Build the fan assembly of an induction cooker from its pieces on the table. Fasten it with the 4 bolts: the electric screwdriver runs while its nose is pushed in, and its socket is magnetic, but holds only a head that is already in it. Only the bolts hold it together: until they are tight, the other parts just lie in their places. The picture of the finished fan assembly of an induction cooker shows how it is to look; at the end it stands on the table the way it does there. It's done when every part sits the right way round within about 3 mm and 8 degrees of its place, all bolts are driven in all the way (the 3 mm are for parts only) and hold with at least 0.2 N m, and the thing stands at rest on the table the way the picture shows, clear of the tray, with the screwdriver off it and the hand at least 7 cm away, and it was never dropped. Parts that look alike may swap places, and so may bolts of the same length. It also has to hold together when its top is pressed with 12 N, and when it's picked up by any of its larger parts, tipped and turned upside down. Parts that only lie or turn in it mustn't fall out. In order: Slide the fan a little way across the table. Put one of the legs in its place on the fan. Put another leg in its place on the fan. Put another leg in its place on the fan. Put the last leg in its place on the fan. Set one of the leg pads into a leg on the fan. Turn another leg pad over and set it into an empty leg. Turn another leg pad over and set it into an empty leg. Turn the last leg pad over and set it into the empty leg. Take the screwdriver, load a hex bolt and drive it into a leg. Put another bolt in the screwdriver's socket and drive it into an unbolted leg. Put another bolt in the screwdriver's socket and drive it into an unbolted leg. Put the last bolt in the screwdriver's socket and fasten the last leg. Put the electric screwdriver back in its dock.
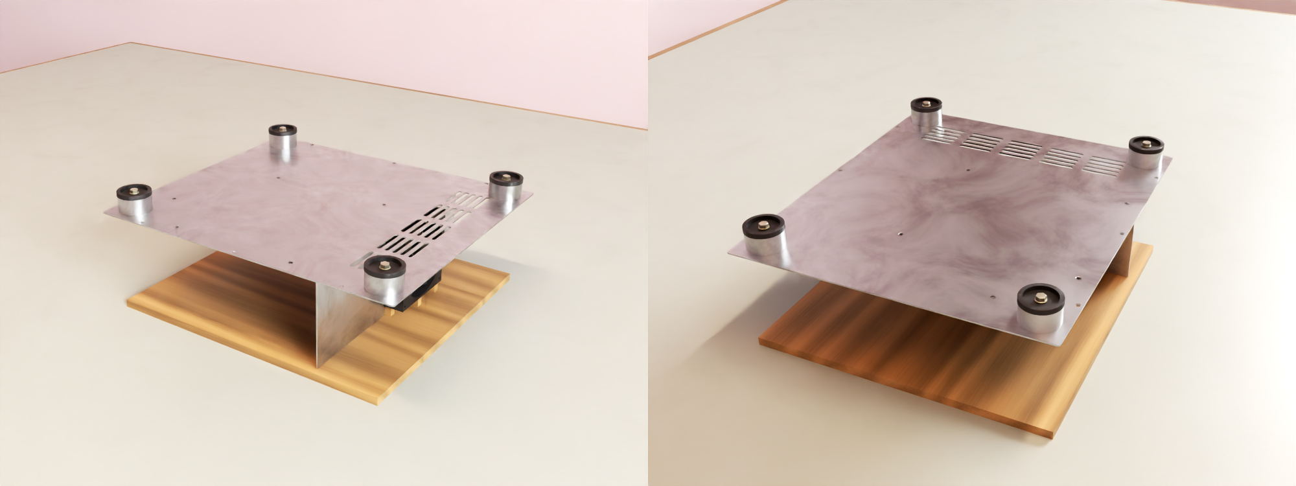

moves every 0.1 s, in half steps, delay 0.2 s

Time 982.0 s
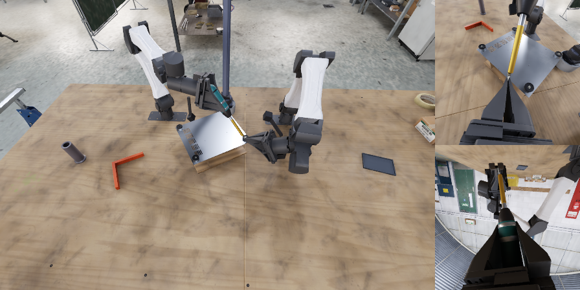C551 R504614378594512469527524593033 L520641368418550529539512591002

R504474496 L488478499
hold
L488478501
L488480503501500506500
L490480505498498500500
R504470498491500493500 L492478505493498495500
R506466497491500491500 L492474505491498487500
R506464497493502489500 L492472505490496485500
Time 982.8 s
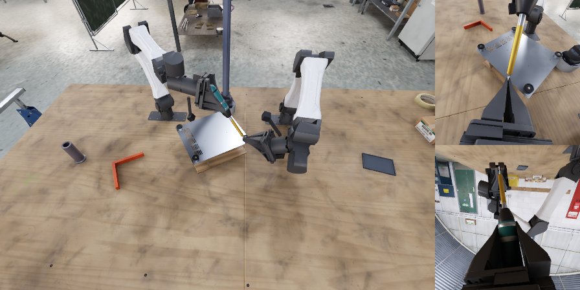C551 R504614378594513469528524593033 L519642368419552528539511591002

R504460498492506485500 L492470505490496483500
R506460499496512480500 L492470505491498487500
R506460499502518478500 L493472507491500489500
R506458499505522475500 L491474509495500494500
R504456500509524475500
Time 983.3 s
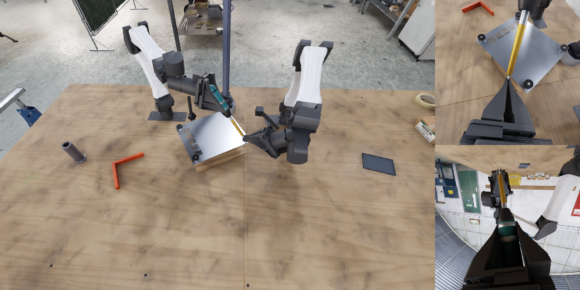C551 R504613378592510463535518592033 L520641367429568521538511592002

R502456500511526473500
R502456500513528470500
R502456502513528470500
R504458502515528472500
R504460502517528472500 L491478507501502508500
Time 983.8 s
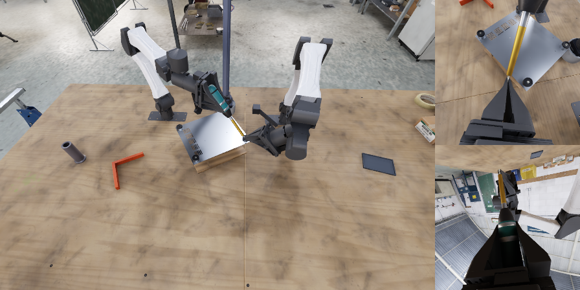C551 R504613377583508444556496583033 L520640368432571520538511592001

R506462501517528472500
R506462501517528472500
R506462501517526472500
R506462499519526472500 L487478506
R508462499519528472500 L487478506
